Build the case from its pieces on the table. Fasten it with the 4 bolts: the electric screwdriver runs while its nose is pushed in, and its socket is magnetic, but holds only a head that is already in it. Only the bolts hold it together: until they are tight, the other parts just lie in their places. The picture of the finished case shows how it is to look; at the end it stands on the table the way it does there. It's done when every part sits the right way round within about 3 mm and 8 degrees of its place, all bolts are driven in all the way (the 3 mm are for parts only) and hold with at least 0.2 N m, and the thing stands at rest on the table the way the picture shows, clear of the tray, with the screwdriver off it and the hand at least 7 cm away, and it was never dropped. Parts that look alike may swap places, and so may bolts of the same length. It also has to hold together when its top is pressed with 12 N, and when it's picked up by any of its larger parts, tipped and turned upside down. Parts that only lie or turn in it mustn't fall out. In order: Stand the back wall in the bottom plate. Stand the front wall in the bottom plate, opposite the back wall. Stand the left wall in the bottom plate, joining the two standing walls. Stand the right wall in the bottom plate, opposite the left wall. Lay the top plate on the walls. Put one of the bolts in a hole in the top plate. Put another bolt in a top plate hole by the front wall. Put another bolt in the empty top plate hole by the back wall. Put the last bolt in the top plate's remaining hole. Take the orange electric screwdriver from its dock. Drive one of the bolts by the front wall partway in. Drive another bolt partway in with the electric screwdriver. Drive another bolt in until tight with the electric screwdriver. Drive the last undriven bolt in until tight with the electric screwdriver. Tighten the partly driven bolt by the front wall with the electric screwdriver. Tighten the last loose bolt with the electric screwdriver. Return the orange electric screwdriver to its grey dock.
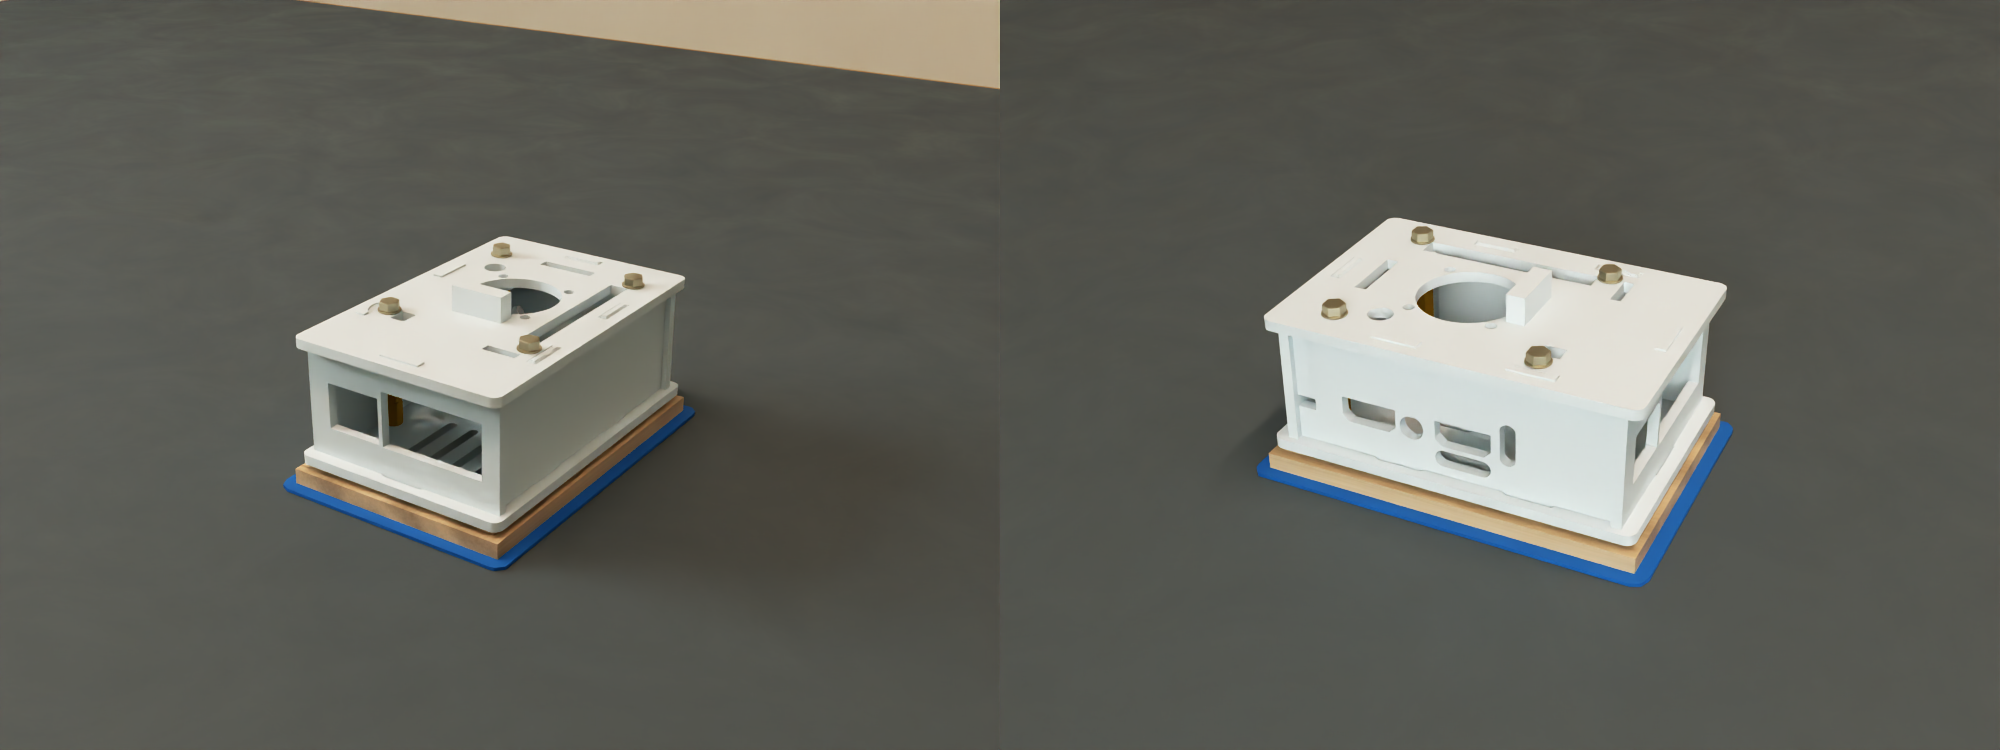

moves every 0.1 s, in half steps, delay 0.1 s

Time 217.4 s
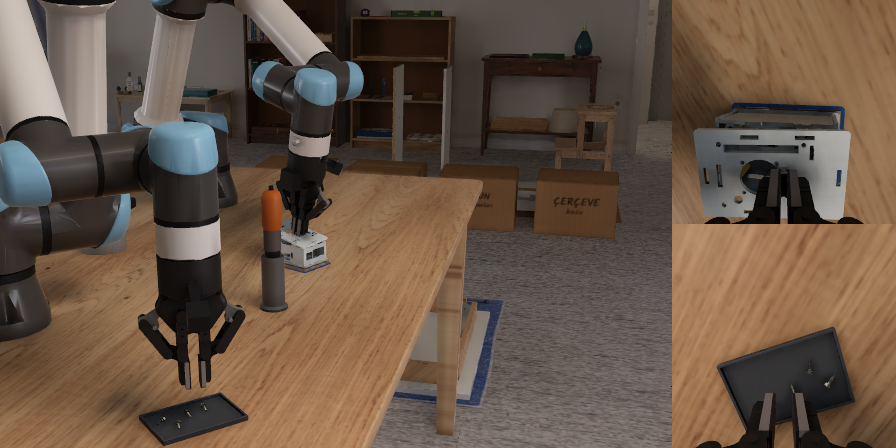C515 R455613490500600501404500474012 L480611649487598517576521438004

L496500503
L496498503
hold
hold
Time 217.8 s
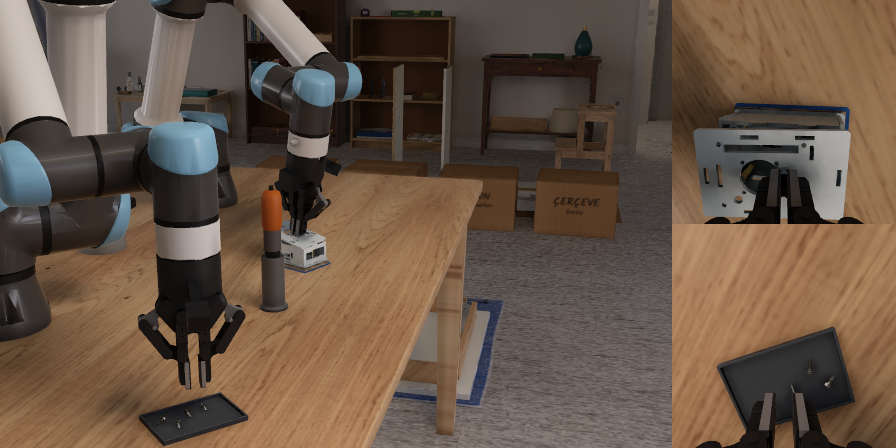C515 R455613490500600501404500474012 L480611649487598517576521438004

L500500500
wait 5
L500502500498500498500
hold
L500502500495500497500
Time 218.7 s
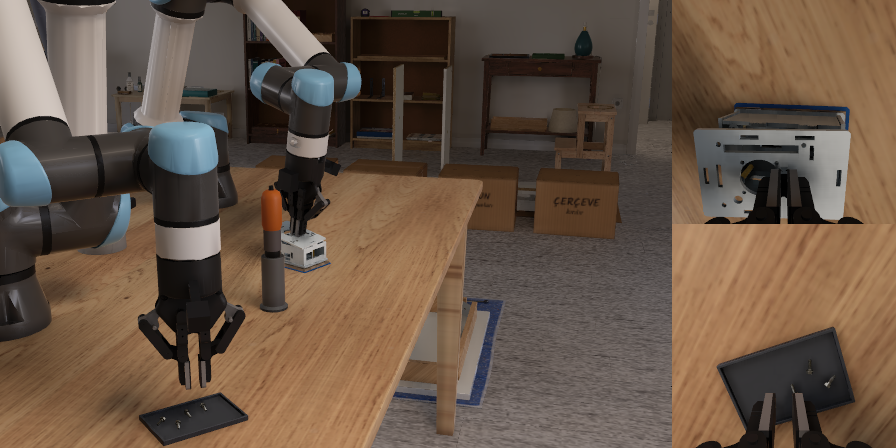C515 R455613490500600501404500474012 L480611649488598516576519438004

L500504500495500495500
L502504500
L502502500497500496500
L502502502
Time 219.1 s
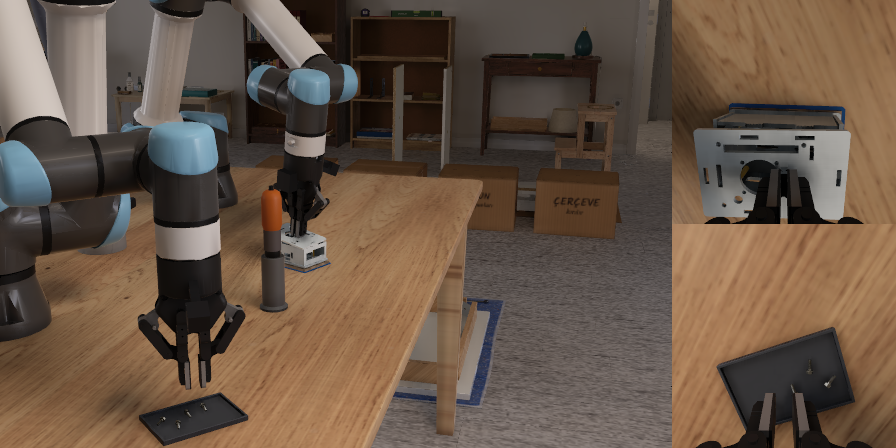C515 R455613490500600501404500474012 L480611649491599513576515437004

L503502504
L503500504
L503500504
hold
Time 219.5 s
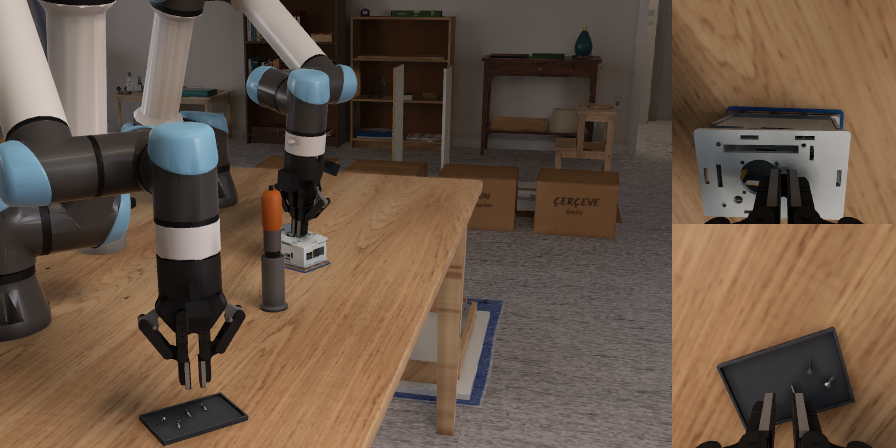C515 R455613490500600501404500474012 L480612650492599513576514437004

L500502502498500500500
hold
hold
hold
